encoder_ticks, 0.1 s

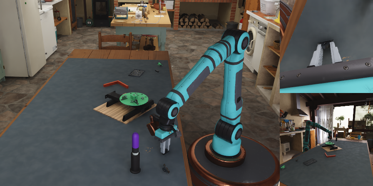R joints -46 5 114 0 61 86, 475 431 18, 0 0 -100, 64 77 1, 21. Base. Camera 526 1553 846, 6 -90 -43, -100 -7 1
1523,2101,3347,2045,2742,3028,21,0,0,2048

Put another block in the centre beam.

1524,2094,3341,2045,2755,3026,12,0,0,2048
